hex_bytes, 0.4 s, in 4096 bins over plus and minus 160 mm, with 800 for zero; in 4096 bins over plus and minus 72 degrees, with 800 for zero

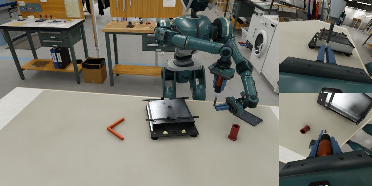R 423 561 945, 0 100 0, -66 0 75, 34. L 444 702 944, -99 12 -11, -11 1 99, 8. Base. Camera 822, -1 53 85, 100 2 0

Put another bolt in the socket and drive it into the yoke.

803A1B79C8057FC6FCFFF74D7D15AE81B7109D1EB0800800800
